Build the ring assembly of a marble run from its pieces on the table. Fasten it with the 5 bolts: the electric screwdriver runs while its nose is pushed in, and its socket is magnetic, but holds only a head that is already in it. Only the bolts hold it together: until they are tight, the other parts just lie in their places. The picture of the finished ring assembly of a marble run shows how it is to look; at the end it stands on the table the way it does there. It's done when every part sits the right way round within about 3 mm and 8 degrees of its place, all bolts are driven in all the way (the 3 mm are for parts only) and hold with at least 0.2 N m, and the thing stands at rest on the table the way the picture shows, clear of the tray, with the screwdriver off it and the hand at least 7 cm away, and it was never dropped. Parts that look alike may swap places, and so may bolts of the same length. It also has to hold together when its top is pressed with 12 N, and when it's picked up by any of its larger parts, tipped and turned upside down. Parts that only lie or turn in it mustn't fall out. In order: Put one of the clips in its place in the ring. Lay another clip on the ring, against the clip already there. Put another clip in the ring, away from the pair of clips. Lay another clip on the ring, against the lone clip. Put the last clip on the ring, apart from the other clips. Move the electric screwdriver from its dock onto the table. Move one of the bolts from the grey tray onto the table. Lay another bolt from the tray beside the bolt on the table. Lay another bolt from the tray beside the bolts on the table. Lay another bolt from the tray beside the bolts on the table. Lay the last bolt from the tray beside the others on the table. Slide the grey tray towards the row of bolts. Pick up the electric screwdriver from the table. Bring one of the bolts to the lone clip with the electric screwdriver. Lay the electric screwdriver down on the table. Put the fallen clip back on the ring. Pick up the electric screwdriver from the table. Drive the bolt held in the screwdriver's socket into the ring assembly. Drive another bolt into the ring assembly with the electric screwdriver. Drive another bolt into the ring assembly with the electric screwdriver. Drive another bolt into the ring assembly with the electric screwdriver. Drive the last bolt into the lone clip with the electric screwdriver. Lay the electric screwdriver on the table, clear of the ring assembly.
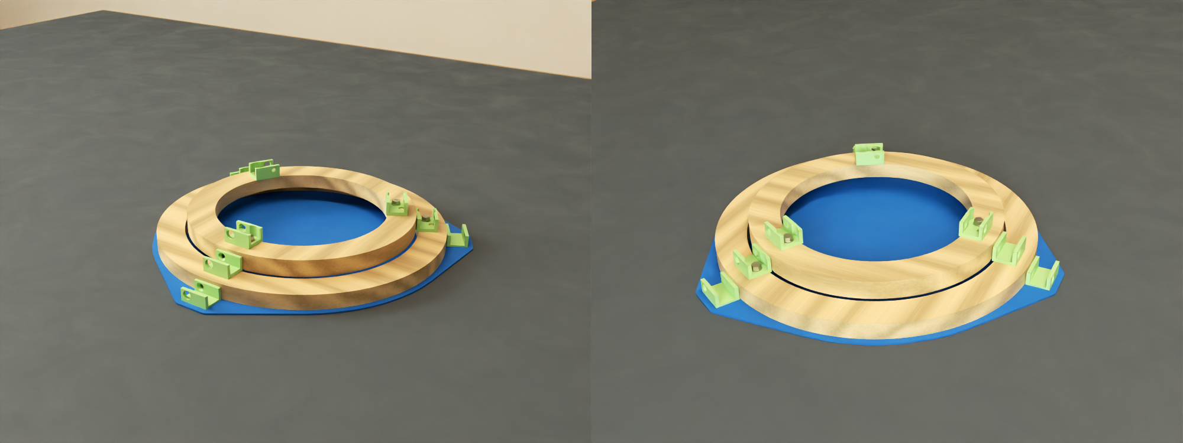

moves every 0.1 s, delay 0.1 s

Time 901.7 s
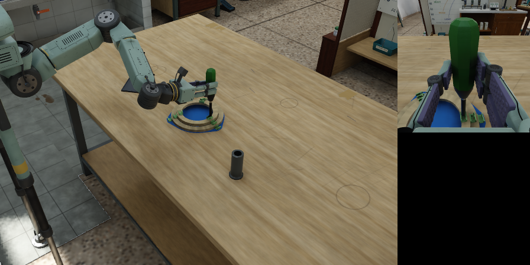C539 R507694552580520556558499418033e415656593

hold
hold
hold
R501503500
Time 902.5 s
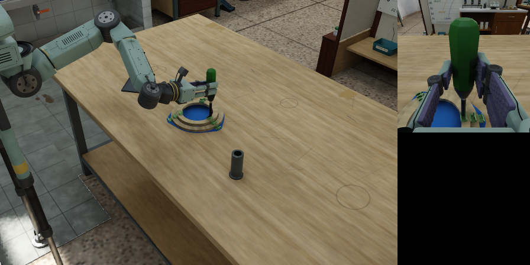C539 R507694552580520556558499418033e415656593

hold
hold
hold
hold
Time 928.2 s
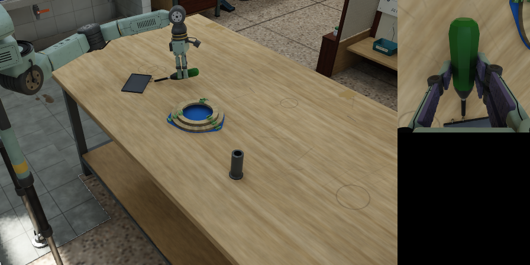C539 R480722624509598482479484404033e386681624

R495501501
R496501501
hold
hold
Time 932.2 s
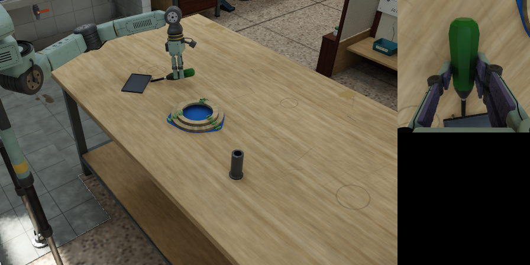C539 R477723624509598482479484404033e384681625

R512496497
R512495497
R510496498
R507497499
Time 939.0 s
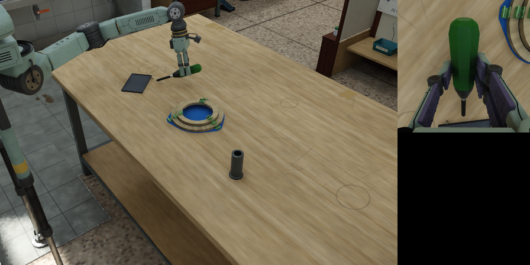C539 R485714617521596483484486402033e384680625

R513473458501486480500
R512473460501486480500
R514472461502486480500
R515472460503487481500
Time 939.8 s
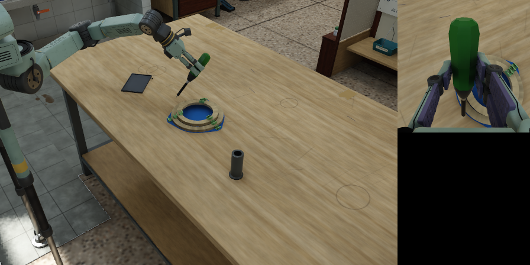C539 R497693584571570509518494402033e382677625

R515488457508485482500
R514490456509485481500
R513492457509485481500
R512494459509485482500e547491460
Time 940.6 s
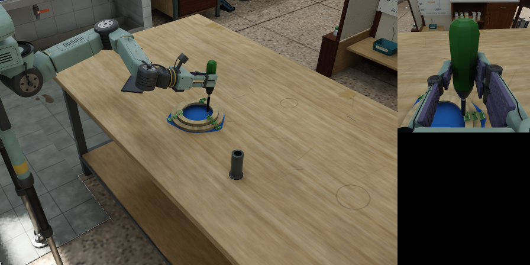C539 R507688552582525551553500415033e414665598

R502499495
hold
hold
hold
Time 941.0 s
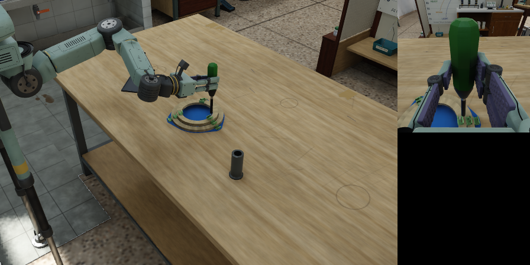C539 R508688550581521554555500417033e415665596

hold
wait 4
R499499500500500499500
hold
hold
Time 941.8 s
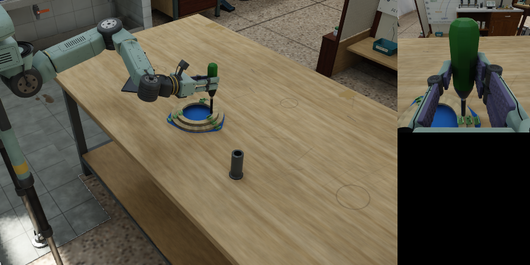C539 R507688550582521554555499417033e415665596

hold
hold
R500499500
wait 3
R501500499e501494497
R502501498e501490495
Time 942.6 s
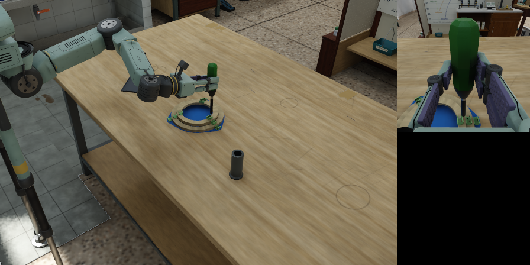C539 R508688550582521554555499417033e415664596

R504502497e502490493
R506504496e503493492
R506507497e504494492
R505509497e504494492
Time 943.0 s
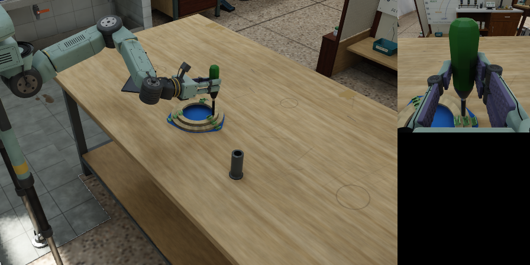C539 R510690549581521554556499417033e416661593

R503510498e503495494
R501510499e502495495
R500507500
R500504500
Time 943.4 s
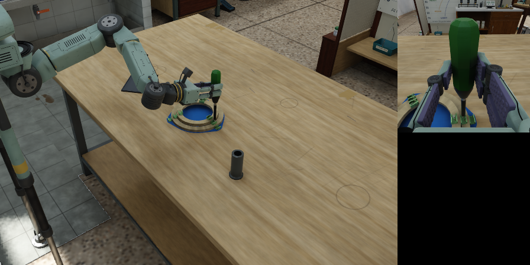C539 R511694548582521554555499417033e417659591

hold
R500500500
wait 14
R499499501
R499500501
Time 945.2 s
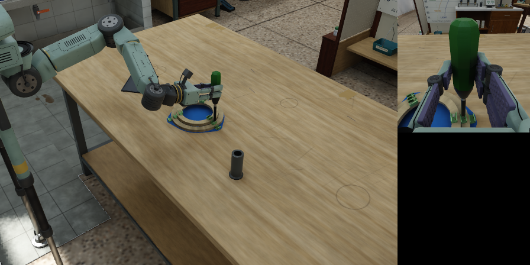C539 R511695548582521554555499417033e417660591

R499501501
R499502500
hold
hold
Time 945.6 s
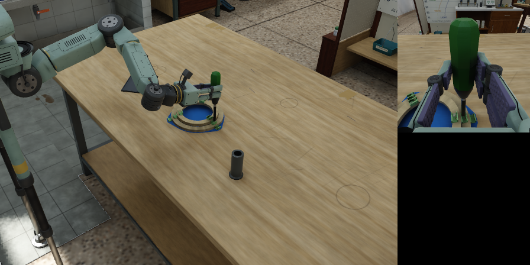C539 R511696549582521554555499417033e417660592

hold
hold
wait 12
R499500500
R499501499
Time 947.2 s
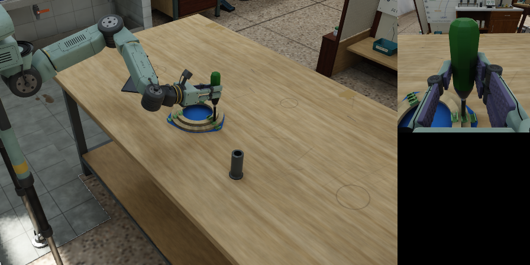C539 R510696549582521554555499417033e417660592

R500502499e501496496
R500502499e500492495
hold
hold
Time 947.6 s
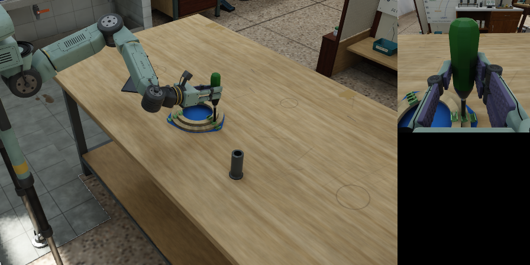C539 R511696548582520554555499417033e417658590

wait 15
R500501500
R500502500
R500503500
R500504500
R500504500
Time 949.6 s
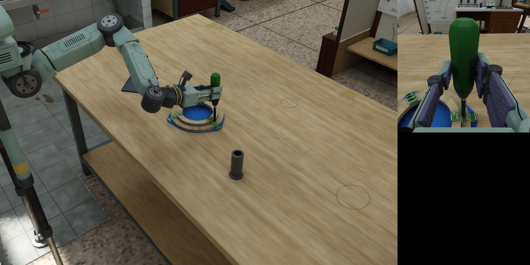C539 R510697548582520554555499417033e417659590

R500504500
hold
R500504500
R500504501
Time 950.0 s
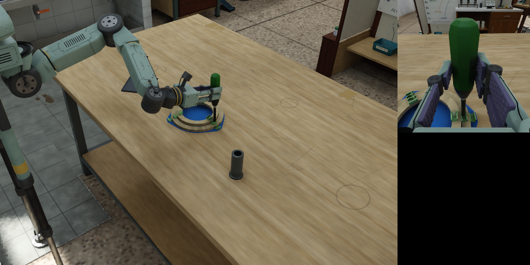C539 R510697548582520554555499417033e417659590

hold
R500504501
hold
hold
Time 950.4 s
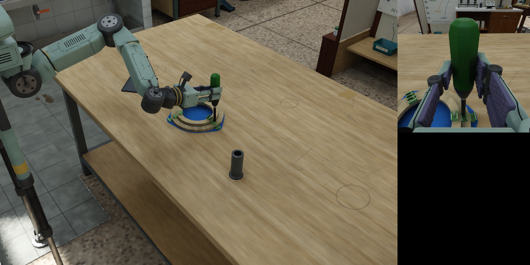C539 R510697548582520554555499417033e417659590

R500503501
hold
hold
hold
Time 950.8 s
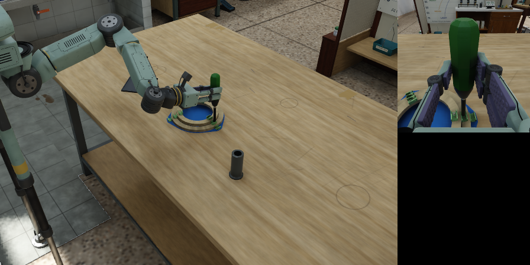C539 R510697549582520554555499417033e417659591

hold
hold
hold
hold
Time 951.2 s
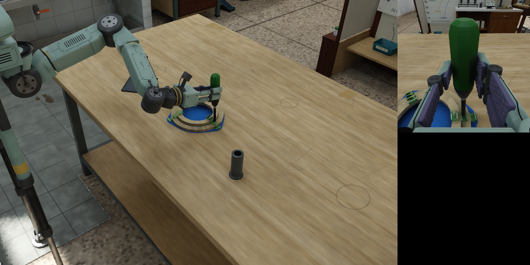C539 R510697549582520554555499417033e417659591

hold
hold
hold
R500503500
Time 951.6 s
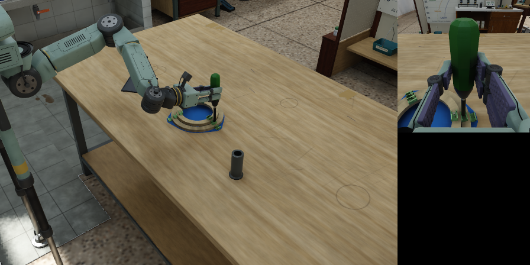C539 R510697549582520554555499417033e417659591

hold
R500504500
hold
R500504500
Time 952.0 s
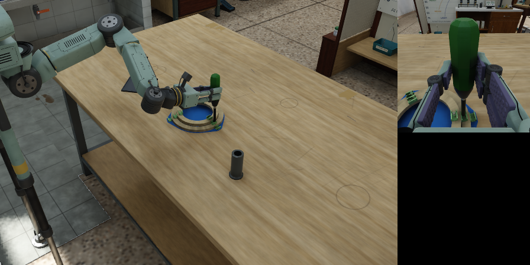C539 R510698548582520554555499417033e417659590

R501504500
R500505500
R500505500
hold
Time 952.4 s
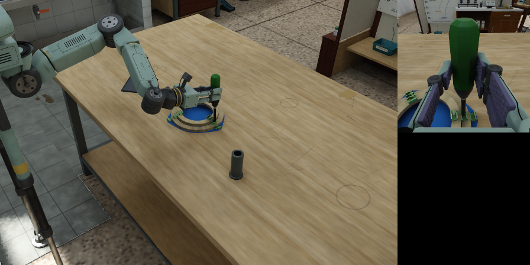C539 R510698548582520554555499417033e418659590

hold
hold
hold
R500504501
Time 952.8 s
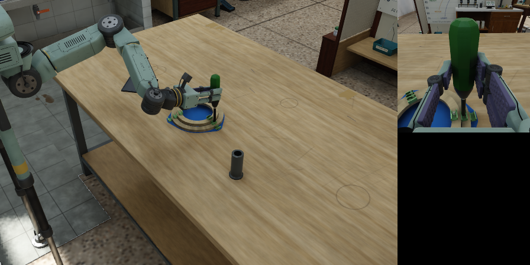C539 R510698548582520554555499417033e418660590

hold
R500505501
hold
hold
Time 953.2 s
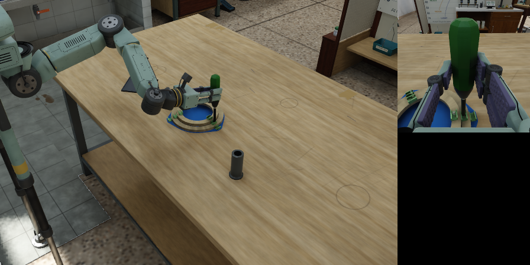C539 R510698548582520554555499417033e418660590

hold
hold
hold
hold
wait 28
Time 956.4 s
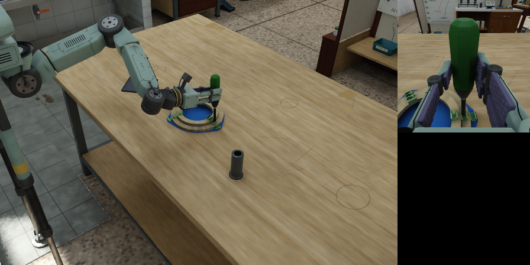C539 R510698548582520554555499417033e418660590

hold
hold
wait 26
R501501501
R501497501
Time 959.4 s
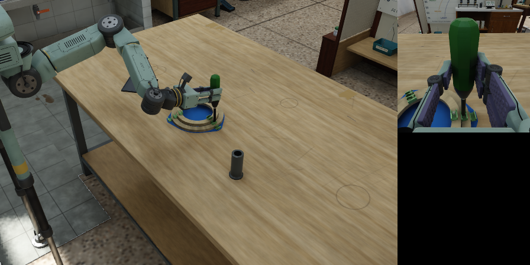C539 R510698548582520554555499417033e418660591

R504496503498500503500
R507498505496500505500
R510500509493499508500
R512501512491500510500
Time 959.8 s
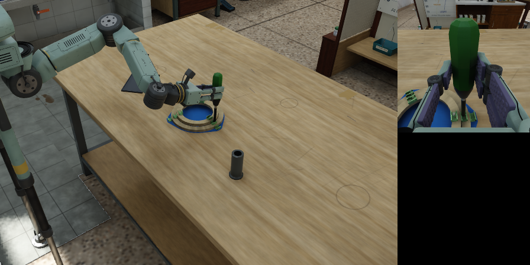C539 R513697551580529553556498417033e416659592

R513502514489500511500
R514503515488500511500
R514504513489500511500e496501506
R513504511490501509500
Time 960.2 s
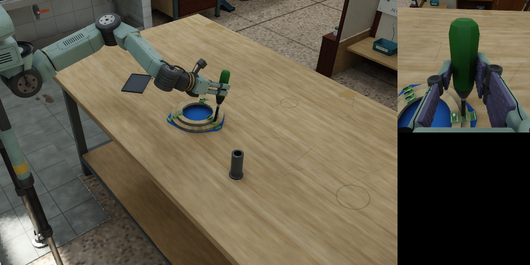C539 R519698557573550547557494418033e414660595

R509503507494501506500
R505501504496500503500
R502498502
R501494501
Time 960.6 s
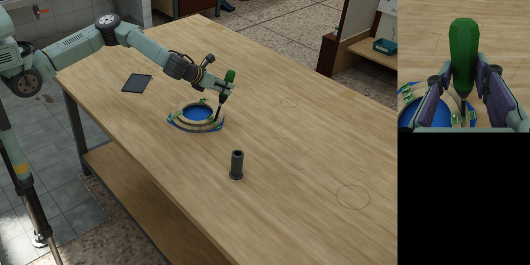C539 R522699559569558543557493418033e414661596

R500490500
R500489500
R499492501
hold
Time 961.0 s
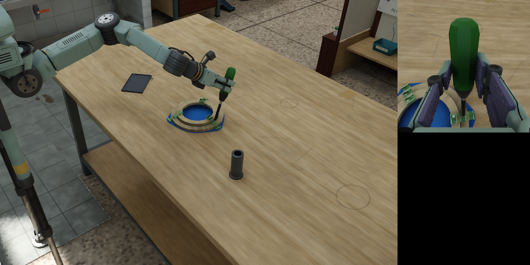C539 R522696559569558543557492418033e414659596

hold
hold
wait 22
R502498500500500501500
R504497500500500504500
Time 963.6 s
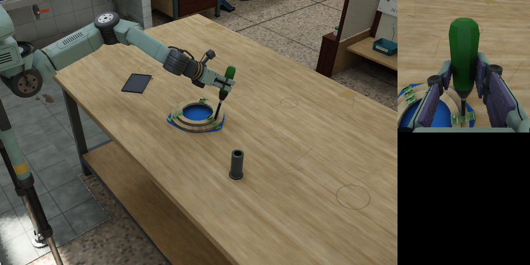C539 R522696559569558543557492418033e414659596

R506495499498499508500
R507494497497499513500
R504495493494500516500
R499499488492502518500
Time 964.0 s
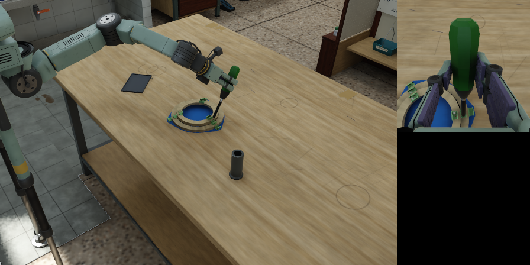C539 R524694558557571540558499419033e418658589

R492506484490503518500
R488513481489503518500
R487519478488503518500
R487523478487503518500
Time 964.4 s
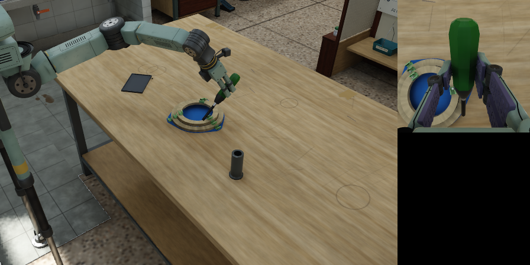C539 R520699551538589526555501416033e422660583

R487524478487503519500
R486526479488503520500
R487524480489503518500
R487522481490503516500
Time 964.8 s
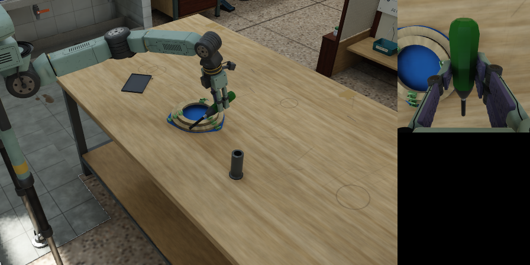C539 R515710542513599508551500414033e427667575

R489517484492502514500
R493512489494502510500
R496506494497501506500
hold
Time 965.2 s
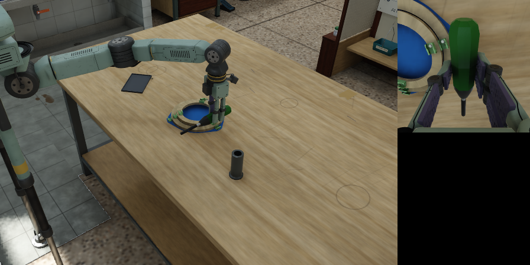C539 R512716537497600499549500413033e429670569

hold
hold
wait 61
R499498501
R498497503499501500500
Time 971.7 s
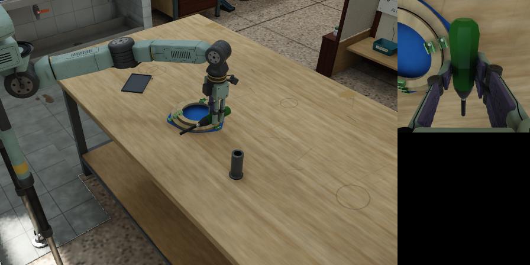C539 R512716537497600499549500413033e430670569

R496495509499503500500
R493495520500505499500
R489495532500508499500
R486495543500512498500
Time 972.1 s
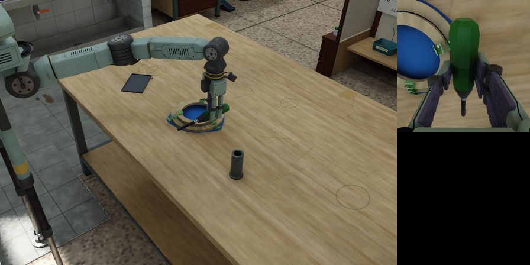C539 R509715544499600499542500409033e427670577

R484495548499514498500
R484496552499514497500
R484498553499514498500
R483501553500514498500
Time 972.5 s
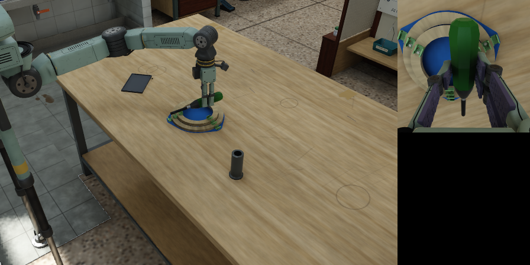C539 R503713565502600498524497403033e417670595

R483503552499514498500
R483503553499514497500
R484503553499514497500
R484503554499515498500
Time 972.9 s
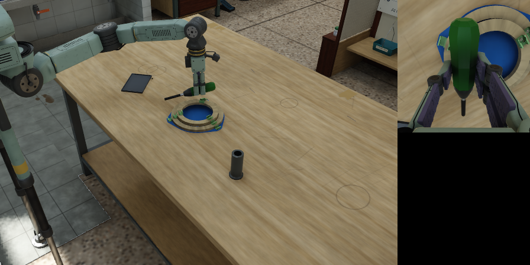C539 R496715586506600496503496400033e406673609

R485503552498514498500
R484502551499514498500
R483502551499514498500e478508518
R483501547499514498500
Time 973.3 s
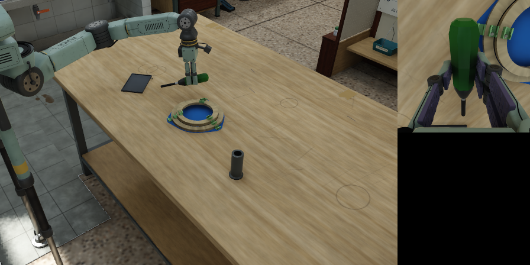C539 R489717607508599492483494402033e396675617

R484503544498512498500
R487506534499509499500
R489506526499506499500
R493506513
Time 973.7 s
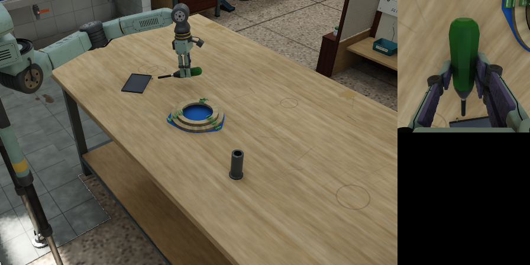C539 R484719622509599489469492405033e390677621

R496504505500501500500
R499502500
hold
hold
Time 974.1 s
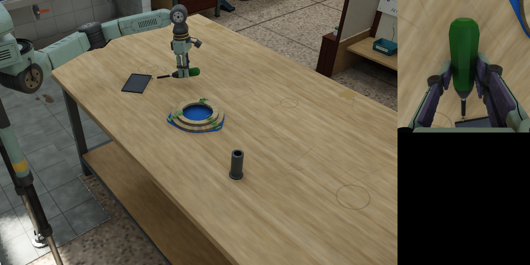C539 R483721624509599489468492406033e389678622

R500498500
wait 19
R498499501
R496501502
R493503503
